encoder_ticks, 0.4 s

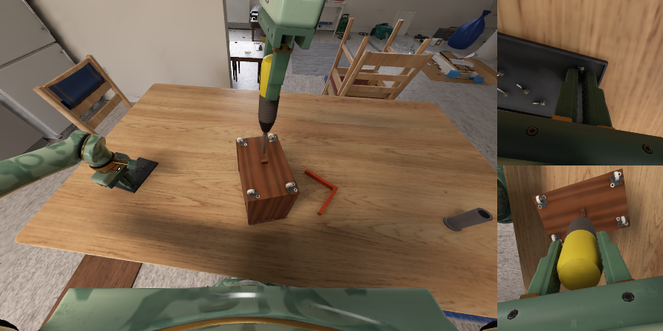R joints 125 20 -86 92 -103 119 -62, 440 -36 412, -1 9 -100, 99 14 0, 37. L joints 63 66 -76 87 -128 83 -108, 465 443 18, 0 0 -100, -96 27 0, 7. Torso joints 297. Base. Head 0 54. Camera 156 0 563, 59 0 -81, 0 -100 0
3470,2274,1068,3099,875,3403,1342,37,2761,2797,1184,3035,595,2990,819,7,297,0,0,2048,2048,2662

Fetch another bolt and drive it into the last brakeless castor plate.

3471,2272,1067,3094,875,3405,1340,0,2754,2793,1183,3029,596,2980,823,9,297,0,0,2048,2048,2660
